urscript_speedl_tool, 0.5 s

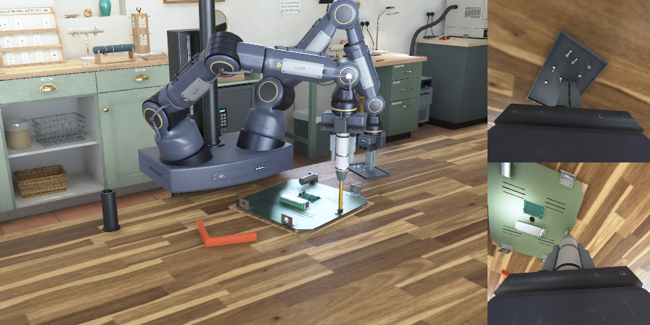R 255 435 1379, 0 100 1, 92 0 -38, 35. L 426 599 1774, 0 100 0, 67 0 74, 2. Base. Camera 614, -1 31 95, 100 2 0

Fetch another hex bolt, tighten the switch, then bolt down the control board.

speedl(in_tool([0.000, 0.001, 0.002, 0.00, 0.00, 0.00]), a=5) # right
rq_move(255) # right
speedl(in_tool([0.001, -0.001, -0.013, 0.00, 0.00, 0.00]), a=5) # left
rq_move(254) # left
set_base([0.000, 0.000, 0.000])
